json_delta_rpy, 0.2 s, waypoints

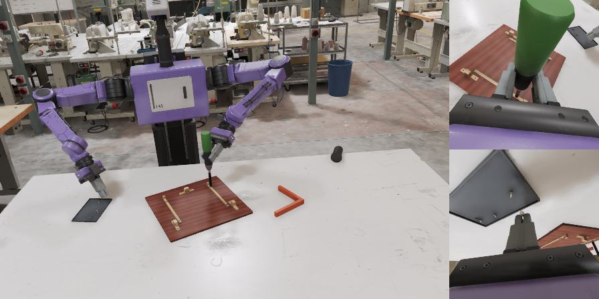R 490 -320 808, 35 36 -87, -72 69 0, 2. L 517 92 910, 56 -67 -49, -77 -64 0, 31. Base. Camera 1825 -63 1562, -89 15 -43, 20 98 -7

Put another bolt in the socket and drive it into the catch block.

{"right": {"position": {"x": 0.0, "y": 0.0, "z": 0.2}, "rotation": {"roll": 0.0, "pitch": 0.0, "yaw": 0.5}, "grip": 0.00}, "left": {"position": {"x": 0.3, "y": 0.1, "z": 0.6}, "rotation": {"roll": -0.2, "pitch": 0.1, "yaw": 0.0}, "grip": 0.00}}
